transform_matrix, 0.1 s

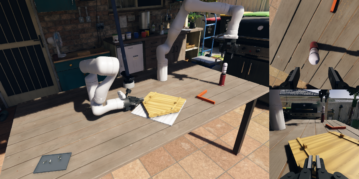R 345 -78 56, 0 98 -17, 100 1 2, 6. L 451 651 256, 0 0 -100, -87 -50 0, 56. Camera 1196 -535 641, -80 39 -46, 47 88 -7
right matrix: -0.016 1.000 -0.003 0.345 0.174 0.006 0.985 -0.078 0.985 0.015 -0.174 0.056; gripper: 0.006
left matrix: 0.496 -0.868 -0.004 0.451 -0.868 -0.497 0.004 0.651 -0.005 0.001 -1.000 0.256; gripper: 0.056

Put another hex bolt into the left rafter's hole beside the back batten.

right matrix: -0.016 1.000 -0.003 0.345 0.174 0.006 0.985 -0.078 0.985 0.015 -0.174 0.053; gripper: 0.004
left matrix: 0.496 -0.868 -0.004 0.451 -0.868 -0.496 0.004 0.651 -0.005 0.001 -1.000 0.256
